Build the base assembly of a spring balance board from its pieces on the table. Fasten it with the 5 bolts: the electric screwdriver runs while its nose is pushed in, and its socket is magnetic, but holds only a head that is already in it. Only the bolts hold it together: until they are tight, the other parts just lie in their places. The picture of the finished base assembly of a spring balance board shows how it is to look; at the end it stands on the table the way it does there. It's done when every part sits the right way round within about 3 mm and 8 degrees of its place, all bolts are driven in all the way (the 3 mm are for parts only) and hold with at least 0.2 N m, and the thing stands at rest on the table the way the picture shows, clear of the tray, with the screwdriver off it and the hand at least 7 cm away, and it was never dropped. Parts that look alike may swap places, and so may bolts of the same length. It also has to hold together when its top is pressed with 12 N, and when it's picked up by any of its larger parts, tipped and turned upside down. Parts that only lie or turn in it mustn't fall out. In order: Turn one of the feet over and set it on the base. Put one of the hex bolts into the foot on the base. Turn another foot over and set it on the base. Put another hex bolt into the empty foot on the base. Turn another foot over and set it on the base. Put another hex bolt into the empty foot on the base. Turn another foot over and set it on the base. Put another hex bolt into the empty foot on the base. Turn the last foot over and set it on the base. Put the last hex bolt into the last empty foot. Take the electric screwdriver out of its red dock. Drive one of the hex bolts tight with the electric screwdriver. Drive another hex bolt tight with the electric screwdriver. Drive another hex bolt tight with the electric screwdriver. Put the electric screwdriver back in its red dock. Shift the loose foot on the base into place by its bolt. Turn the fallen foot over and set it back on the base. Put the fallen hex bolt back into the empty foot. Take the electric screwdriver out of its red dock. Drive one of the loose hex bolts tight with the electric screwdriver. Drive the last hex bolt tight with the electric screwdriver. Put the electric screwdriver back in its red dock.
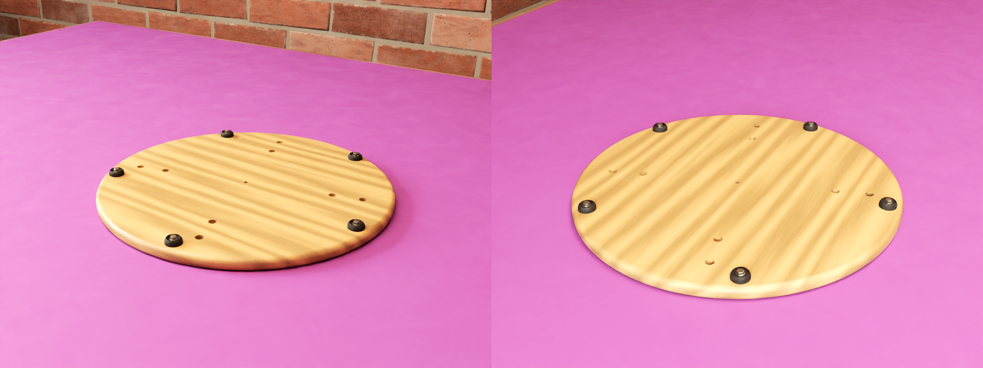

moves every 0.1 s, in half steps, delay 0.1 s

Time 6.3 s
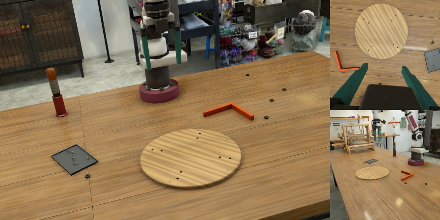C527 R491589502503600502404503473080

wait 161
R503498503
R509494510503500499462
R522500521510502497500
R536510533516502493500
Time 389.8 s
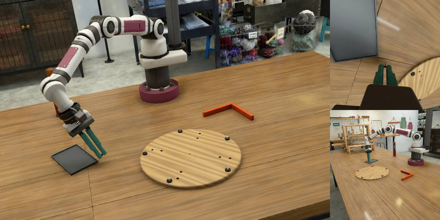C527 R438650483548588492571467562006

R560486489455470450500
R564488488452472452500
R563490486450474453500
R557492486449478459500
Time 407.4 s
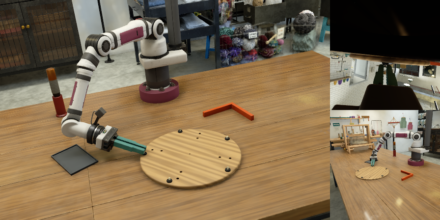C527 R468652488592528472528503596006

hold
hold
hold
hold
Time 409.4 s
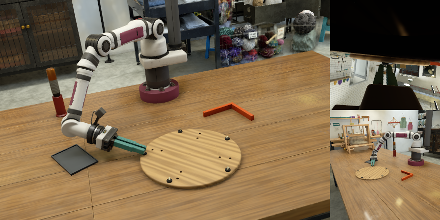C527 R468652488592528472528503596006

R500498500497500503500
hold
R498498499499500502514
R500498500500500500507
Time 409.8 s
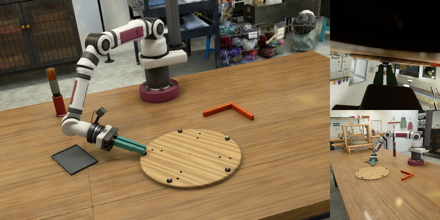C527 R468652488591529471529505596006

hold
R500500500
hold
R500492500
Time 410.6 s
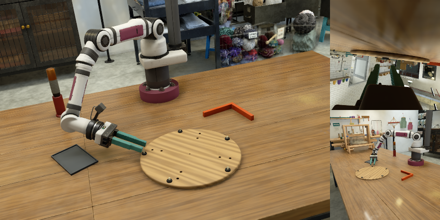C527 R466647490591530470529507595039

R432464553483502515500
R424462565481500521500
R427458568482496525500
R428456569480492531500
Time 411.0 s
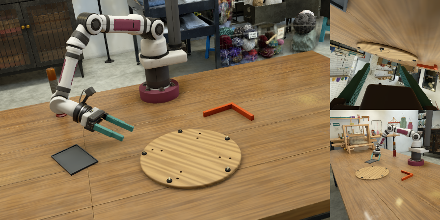C527 R453640499586536465530520593069

R433454568480488535500
R434454571482486540500
R433456573483484543500
R432454572486482548500
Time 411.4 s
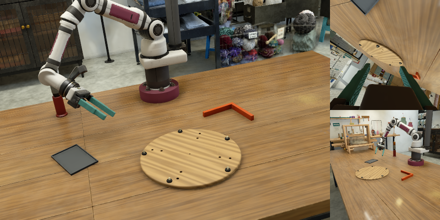C527 R439630514577552463517540590069

R430448570487480551500
R431444568490480554500
R430444565491480557500
R427446562493480557500
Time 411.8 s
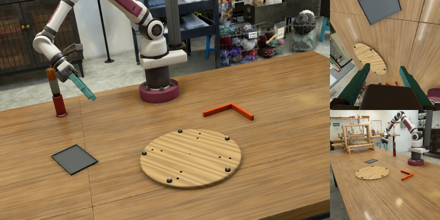C527 R425619529557574464489551585069

R421448560495480558500
R419448559497482557500
R419446561498484555500
R419450561499484553500
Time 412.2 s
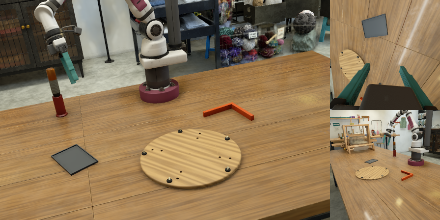C527 R409608542527590465457544579069

R416456562501486554500
R417468566505488549500
R419480572506488545500
R428496575507490537500
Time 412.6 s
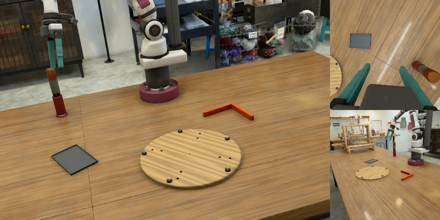C527 R390598558493594466435521573069

R438510573508494529500
R453520566507496520500
R468524554508498514500
R481522538
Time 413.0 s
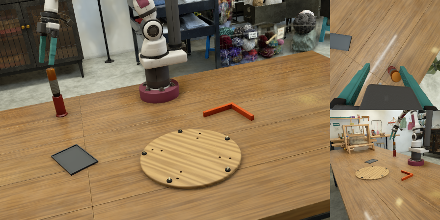C527 R379600571478592469429507570069

R491518522505500504500
R496510511
R498504506
hold
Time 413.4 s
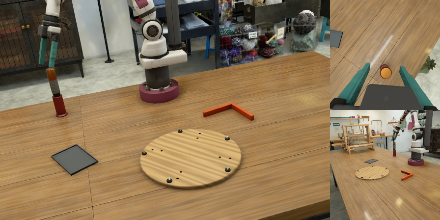C527 R377604576475592472429502570069

R500500500
hold
hold
hold
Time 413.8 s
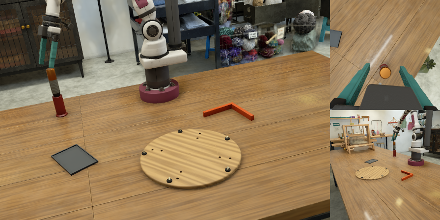C527 R377604576474593472429502570069

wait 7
R499504502
R499512504
R499526504
R499542504
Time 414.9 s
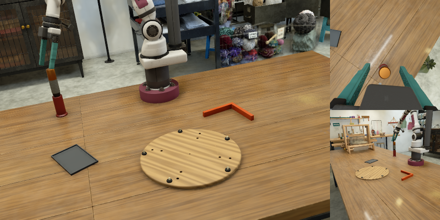C527 R376607577475593472429502570069

R497554503500500500496
R497560503
R501562503500500500488
R502556501
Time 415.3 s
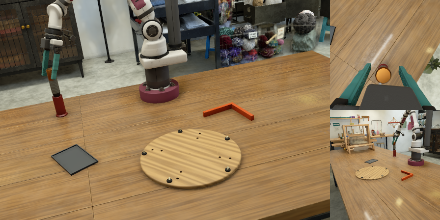C527 R376619578475593472429502570057

R503548499500500500492
R501538498
R501528498500500500494
R500518500
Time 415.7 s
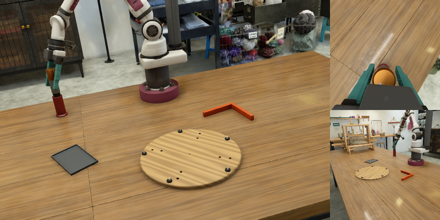C527 R376628578475593472429502570044

R502512501
R502508501
hold
hold
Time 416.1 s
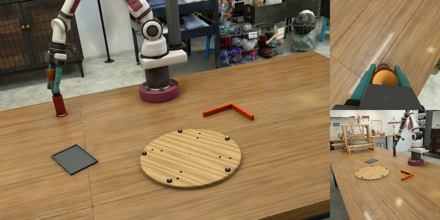C527 R376630578475593472429502570043

R500500500500500500460
R500500500500500500460
R500500500500500500460
R500500500500500500463
hold
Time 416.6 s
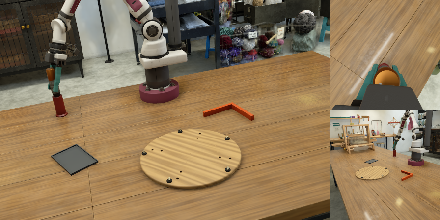C527 R377630577475593472429502570032

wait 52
R499494502
R499486502
R499474502
R500462500
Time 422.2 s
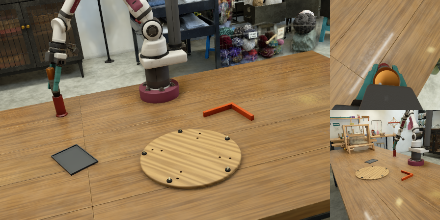C527 R377628578475593472429502570032

R500456500
R500454500
R499454502
R499454502
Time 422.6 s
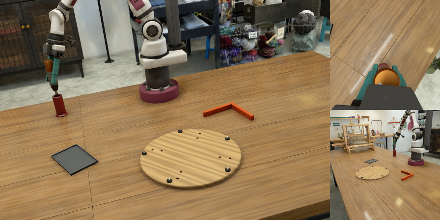C527 R377620578475593472429502570032

R497454501
R500456500
R509460488500496500500
R526468471503490499500
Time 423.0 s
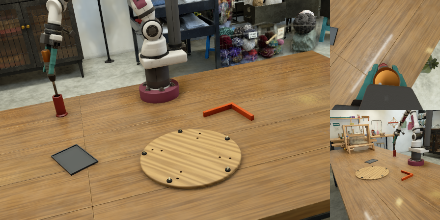C527 R377611578475593472429502570032

R548480454503484497500
R567494442502478494500
R581502439503474493500
R591506441502470490500
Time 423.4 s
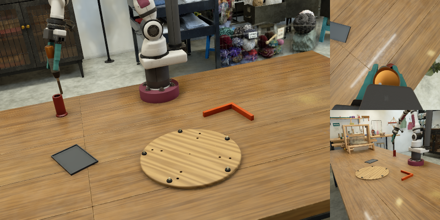C527 R386606569479594472422502562032

R596510445502470490500
R599514448502472490500
R600514453501472492500
R598514456499470491500
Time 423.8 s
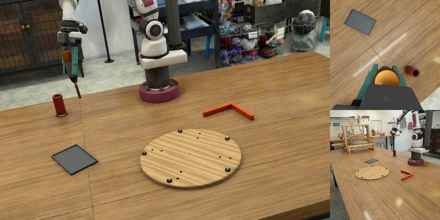C527 R409609556492595471410505543032

R598516458500470489500
R598520456500470489500
R599520454499468491500
R597516454498468493500
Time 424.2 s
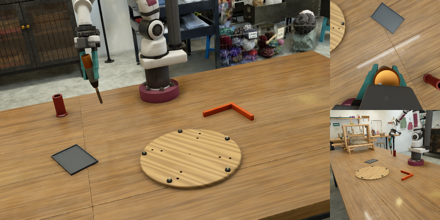C527 R426612548502596471404510525032

R597514449496466494500
R596514445495466496500
R593512442494466498500
R593510442492464499500
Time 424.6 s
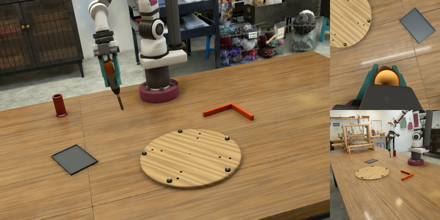C527 R447616538511595472401512501032

R593510442492464499500
R591506443493464502500
R591504447491466501500
R595504453491466501500
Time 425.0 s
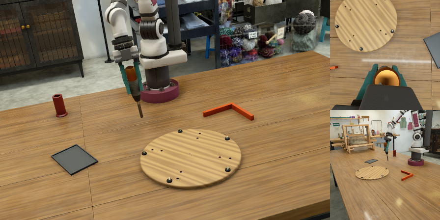C527 R466618525516595472403510476032

R597502460491468501500
R594502468491468501500
R582504476491472501500
R567506483494478500500
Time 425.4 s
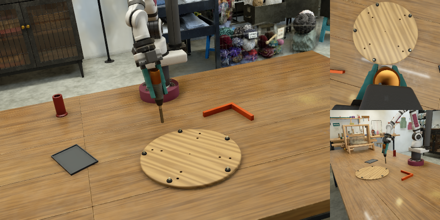C527 R486620517521593471412505453032

R549508491496486500500
R532508495496490499500
R516504498498494499500
R506502500
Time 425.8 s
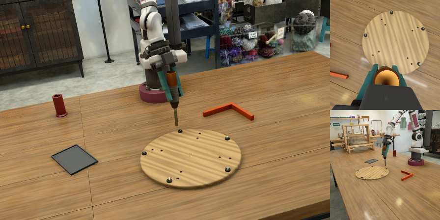C527 R497622514524593470418503443032

R502500501
hold
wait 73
R502500501499500502500
R508500501500500506500
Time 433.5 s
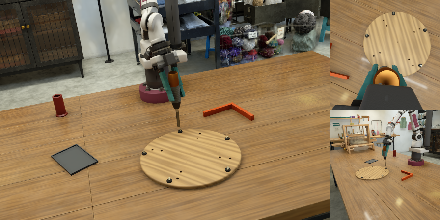C527 R498622514524593471419503442032

R514502503499500513500
R519506505498500516500
R521506508498500516500
R519506507501500515500
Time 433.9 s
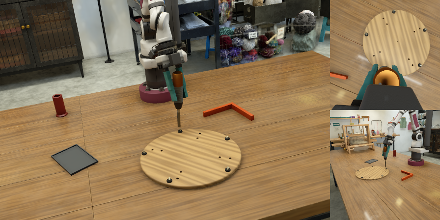C527 R501623515514594470419494442032

R513506505500500511500
R510508502500500506500
R506506502
R504502501499500502500
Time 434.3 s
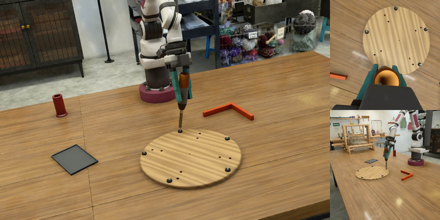C527 R504625516508595470419488442032

R502500501
hold
hold
hold
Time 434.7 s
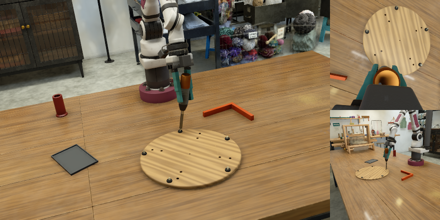C527 R504626516507595470419487442032

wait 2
R499502502
R499506504
R499508504
R499508502
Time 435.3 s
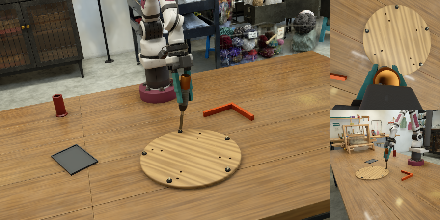C527 R504626517507595469419487442032

R500506500
R499508502
hold
R500504500501500498500
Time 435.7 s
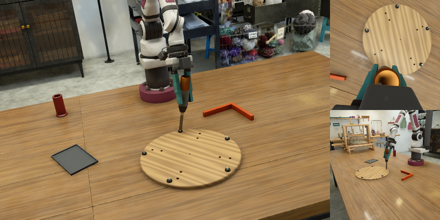C527 R504627517507595469420487442032

R500504500501500496500
R500506500
hold
R500506500
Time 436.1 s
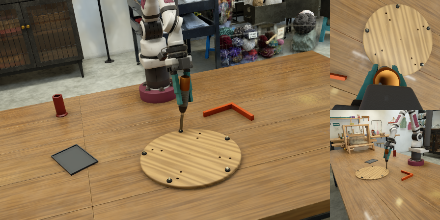C527 R504628517508595470419488442032

R500506500499500497500
hold
hold
hold
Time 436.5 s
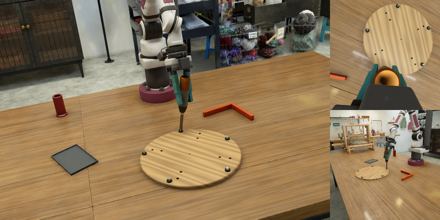C527 R504628517508595470419489442032

hold
hold
hold
R501506498
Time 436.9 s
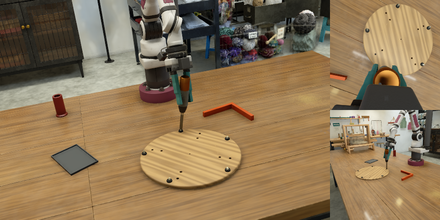C527 R504628517508595470419489442032

hold
hold
R502506501
hold
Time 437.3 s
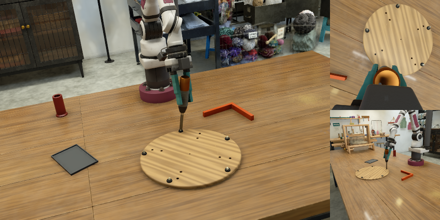C527 R504628517508595470419489442032

hold
hold
R498506499500500496500
R493506497499502491500
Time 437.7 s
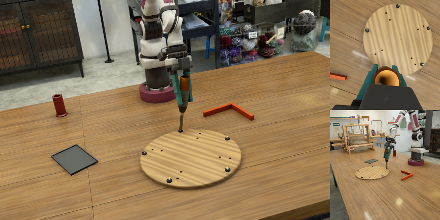C527 R504628517509595470419489442032

R488506498501500487500
R485504499499500485500
R484506498499502485500
R481506499501502487500
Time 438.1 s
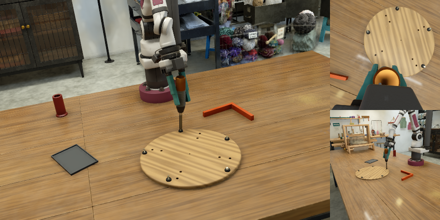C527 R501627517518594470418497442032

R485506499502500490500
R492508499500500496500
R496508499
R497506501500500500500
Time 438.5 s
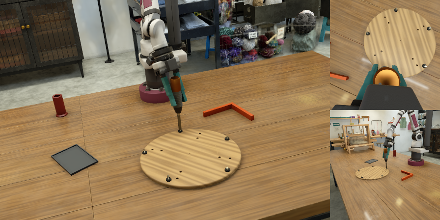C527 R499627516524592470418503443032

hold
R497508501
hold
hold
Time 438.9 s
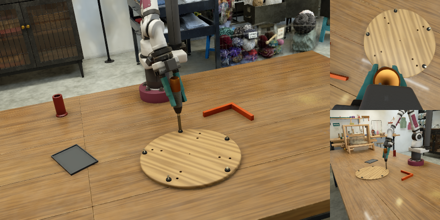C527 R499627516525592470418503443032

hold
hold
hold
hold
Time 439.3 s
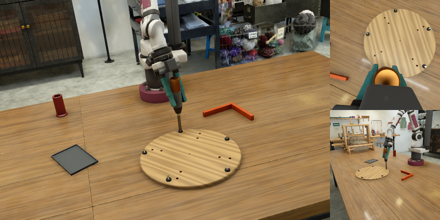C527 R499627516525592470418503443032

R497508501
hold
hold
hold
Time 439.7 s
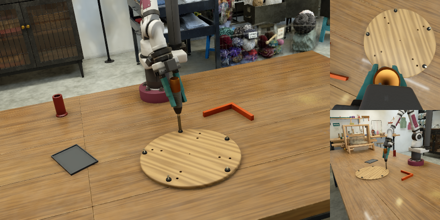C527 R499628516525592470418503443032

R499508502
hold
hold
hold
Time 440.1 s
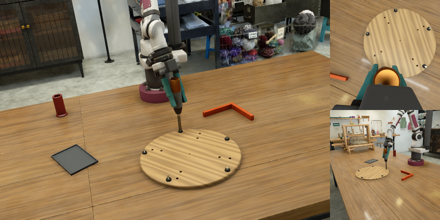C527 R499628516525592470418503443032

hold
hold
hold
hold
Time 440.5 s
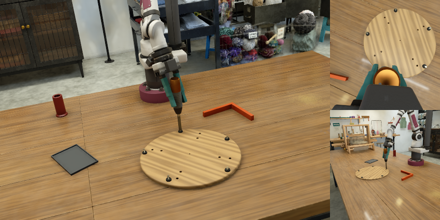C527 R499628516525592470418503443032

R497508501
hold
R497506501
hold
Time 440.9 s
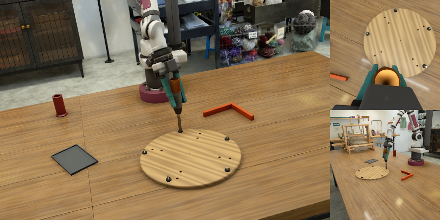C527 R499628516525592470418503443032

hold
hold
hold
R497508501
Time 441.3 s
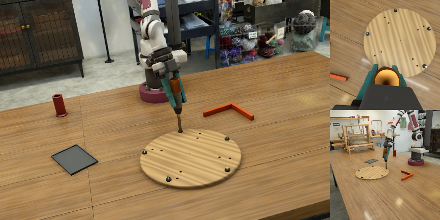C527 R499628516525592470418503443032

hold
hold
hold
hold
